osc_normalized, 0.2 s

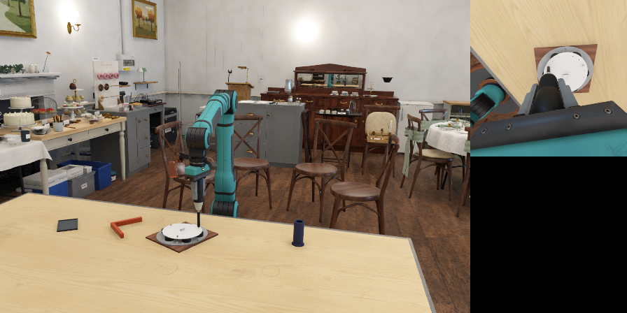R 599 -191 166, -1 1 -100, 77 -64 -1, 38. Base. Camera 2100 -322 671, -96 17 -23, 18 98 2

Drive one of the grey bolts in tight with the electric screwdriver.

[-0.002, 0.007, -0.012, 0.000, 0.000, 0.000, 0.50, 0.000, 0.000, 0.000]
